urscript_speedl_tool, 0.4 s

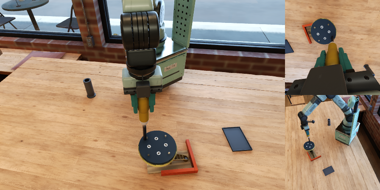R -12 379 370, 0 100 1, -100 0 -7, 35. Camera 667, -3 67 74, 100 4 0

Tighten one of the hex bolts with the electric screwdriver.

speedl(in_tool([0.002, 0.001, -0.017, 0.00, 0.00, 0.00]), a=5)
rq_move(255)
